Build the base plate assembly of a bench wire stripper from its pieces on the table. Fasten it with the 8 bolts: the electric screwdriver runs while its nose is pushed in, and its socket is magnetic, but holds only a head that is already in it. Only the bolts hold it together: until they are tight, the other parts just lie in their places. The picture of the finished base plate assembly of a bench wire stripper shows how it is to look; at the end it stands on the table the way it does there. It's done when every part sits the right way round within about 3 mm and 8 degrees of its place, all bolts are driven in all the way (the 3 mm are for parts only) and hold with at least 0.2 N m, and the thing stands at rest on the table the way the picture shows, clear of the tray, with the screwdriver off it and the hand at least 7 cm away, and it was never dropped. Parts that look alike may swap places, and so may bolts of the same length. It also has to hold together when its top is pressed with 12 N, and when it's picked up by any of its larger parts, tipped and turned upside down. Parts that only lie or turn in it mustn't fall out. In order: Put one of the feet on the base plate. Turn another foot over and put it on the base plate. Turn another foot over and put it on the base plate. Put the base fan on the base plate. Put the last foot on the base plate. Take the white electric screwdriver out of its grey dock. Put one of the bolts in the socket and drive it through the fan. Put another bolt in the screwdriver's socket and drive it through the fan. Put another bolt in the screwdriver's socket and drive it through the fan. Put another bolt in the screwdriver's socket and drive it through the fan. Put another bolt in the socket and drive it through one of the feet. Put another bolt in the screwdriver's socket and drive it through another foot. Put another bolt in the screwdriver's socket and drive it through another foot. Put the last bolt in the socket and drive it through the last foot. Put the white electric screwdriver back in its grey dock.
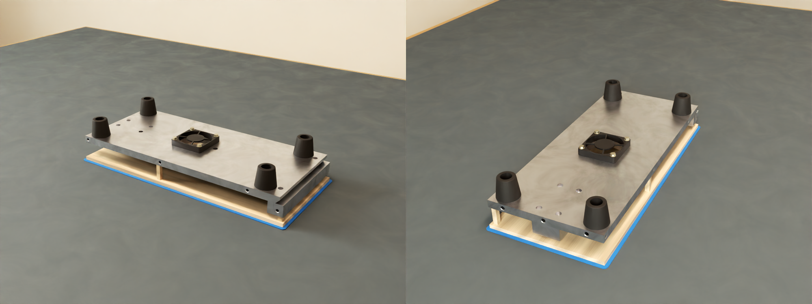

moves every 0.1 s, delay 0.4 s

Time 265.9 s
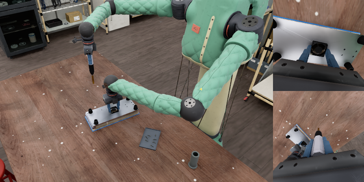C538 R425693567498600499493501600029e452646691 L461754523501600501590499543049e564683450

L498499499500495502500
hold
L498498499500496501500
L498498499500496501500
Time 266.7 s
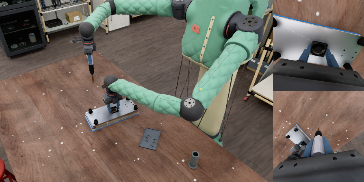C538 R425693567498600499493501600029e452646691 L461754523501600500589499546049e564683451

hold
hold
hold
hold
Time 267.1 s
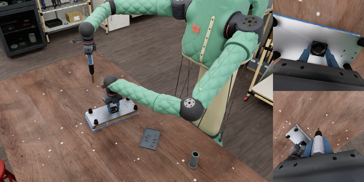C538 R425693567498600499493501600029e452646691 L461754523502600500589499547049e564683451

hold
hold
hold
hold
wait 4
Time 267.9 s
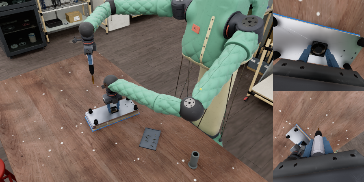C538 R425693567498600499493501600029e452646691 L461754523502600500588498547049e564683451

hold
hold
hold
hold
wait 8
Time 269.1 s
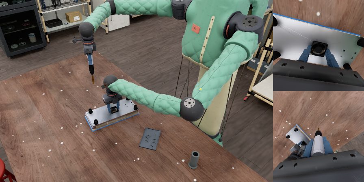C538 R425693567498600499493501600029e452646691 L461754523502600500588498547049e564683451

hold
hold
hold
hold
hold
